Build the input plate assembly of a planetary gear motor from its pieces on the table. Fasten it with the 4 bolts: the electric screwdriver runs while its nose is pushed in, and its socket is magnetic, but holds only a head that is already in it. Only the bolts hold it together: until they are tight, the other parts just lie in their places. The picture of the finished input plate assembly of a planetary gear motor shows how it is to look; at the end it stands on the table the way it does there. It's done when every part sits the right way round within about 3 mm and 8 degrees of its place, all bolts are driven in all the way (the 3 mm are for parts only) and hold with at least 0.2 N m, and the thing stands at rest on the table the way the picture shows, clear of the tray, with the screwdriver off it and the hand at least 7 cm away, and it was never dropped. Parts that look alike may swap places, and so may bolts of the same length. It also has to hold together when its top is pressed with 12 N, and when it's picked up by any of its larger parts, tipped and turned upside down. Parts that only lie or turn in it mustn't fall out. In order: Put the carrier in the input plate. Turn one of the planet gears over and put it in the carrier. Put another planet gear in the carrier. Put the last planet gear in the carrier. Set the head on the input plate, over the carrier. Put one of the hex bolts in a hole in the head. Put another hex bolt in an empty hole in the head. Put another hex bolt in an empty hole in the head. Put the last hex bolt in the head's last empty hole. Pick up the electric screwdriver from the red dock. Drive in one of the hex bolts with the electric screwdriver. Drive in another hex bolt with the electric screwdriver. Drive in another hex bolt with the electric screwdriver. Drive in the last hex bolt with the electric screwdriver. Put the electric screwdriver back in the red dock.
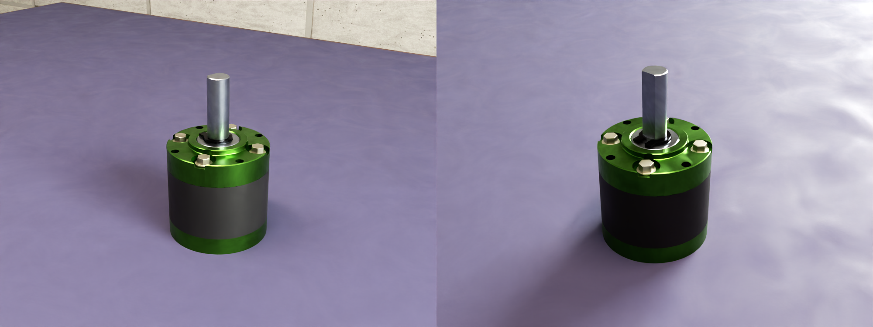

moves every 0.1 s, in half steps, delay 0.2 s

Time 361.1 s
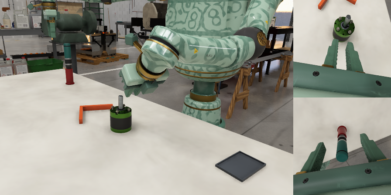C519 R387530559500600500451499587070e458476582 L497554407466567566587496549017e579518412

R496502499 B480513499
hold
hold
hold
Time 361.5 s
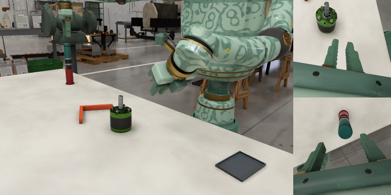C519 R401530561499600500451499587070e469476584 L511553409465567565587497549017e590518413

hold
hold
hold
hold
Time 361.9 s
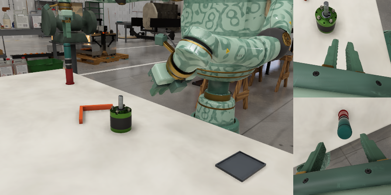C519 R400530561499600500451499587070e469476584 L510554409466567566587497549017e590518413

hold
hold
hold
hold
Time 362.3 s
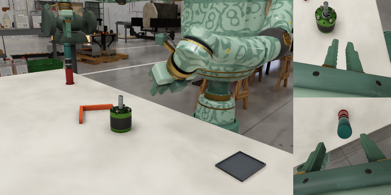C519 R400530561499600500451499587070e469476584 L510554409466567566587497549017e590518413

hold
hold
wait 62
R498506501500500500486 L501502502494502502540
R494522502 L498506507484506503540
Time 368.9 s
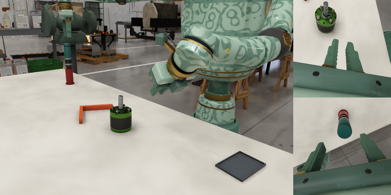C519 R400530561499600500451499587070e469476584 L510554409466567566587497549017e590518413

R492540503 L496514514473512507540
R491554505 L493522522460520512540
R496564506 L491528524450524513535
R499566503 L490526527446526514500
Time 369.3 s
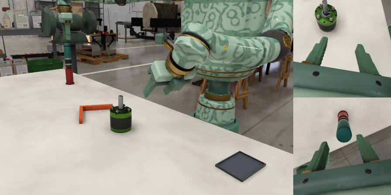C519 R399537561500600500451500587056e468479581 L510556411467576557590507543081e591522416

R500560500 L490524527444526515500
R500546500 L491524524444524515500
R500534500 L491524522444524515500
R501526502 L489522523443526513500
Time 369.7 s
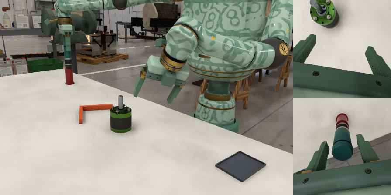C519 R398551562500600500451500587056e467484578 L507562417466590528594530516100e595528421

R501518502 L488520525443526513500
R501508502 L488520527444526515500
L490520527444524517500
R502498499 L489520525446524514500
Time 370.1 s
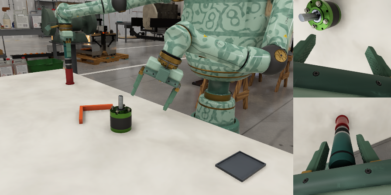C519 R398556562500600500451500587056e467486576 L504567422459591496590539482100e599533426

R502500499500500500460 L488516525446526514500
R500500500500500500460 L486514526444526515500
R500498500500500500462 L486514526444524515500
L488512527444524517500
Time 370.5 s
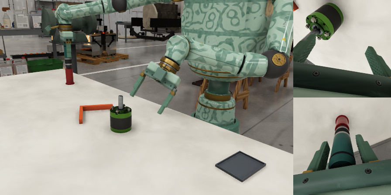C519 R398556562500600500451499587035e467486576 L502571428446578469579534449100e602535429

L489510529444526517500
L489512529446526514500
L488508527451522512500
L491504522465516510500
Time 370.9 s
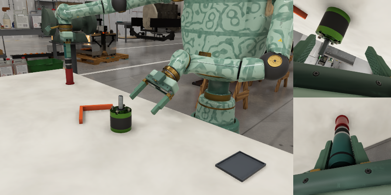C519 R398556562500600500451500587035e467486576 L499574434431554452564515424100e602537431

L496502512479510507500
L499502504
hold
L500498500498500501500
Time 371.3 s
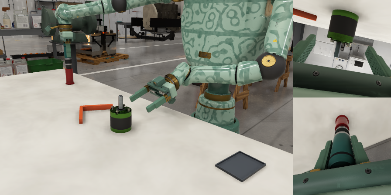C519 R398556562500600500451500587035e467486576 L497576438423538449554500416100e601537432

L500498500
hold
hold
hold
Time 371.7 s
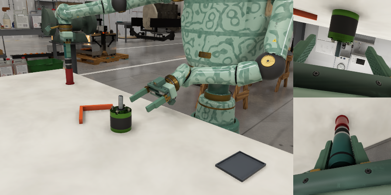C519 R398556562500600500451499587035e467486576 L497576438422537449554499416100e601537432

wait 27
R502494499 L497502499500500500496
R502478499 L489506493
R502454499 L478510486
R502428499 L467516477
R502414499 L461520473
R502414499 L463520477
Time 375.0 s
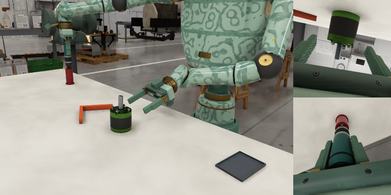C519 R398550562500600501451499587035e468483580 L493578436422537449555499416096e597536433

R503422497 L468518481
R508438491 L473516482
R517456475 L475514483
R536472450 L478512484
